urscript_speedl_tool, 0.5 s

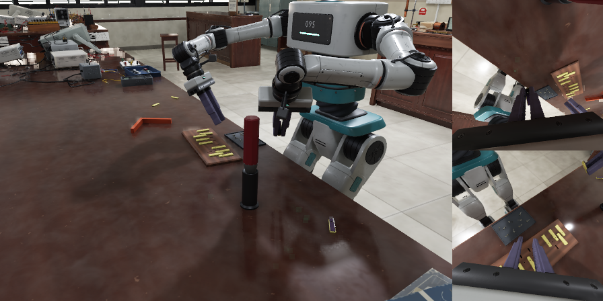R -26 400 1174, 46 87 -19, -37 0 -93, 27. L 150 349 927, 4 81 59, -100 0 7, 10. Base. Camera 489, 0 40 91, 100 0 0

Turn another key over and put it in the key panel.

speedl(in_tool([0.063, -0.032, 0.007, -0.46, 0.95, 0.45]), a=5) # right
rq_move(202) # right
speedl(in_tool([-0.151, 0.099, 0.150, -0.42, -0.88, -0.35]), a=5) # left
rq_move(255) # left
set_base([0.000, 0.000, 0.000])
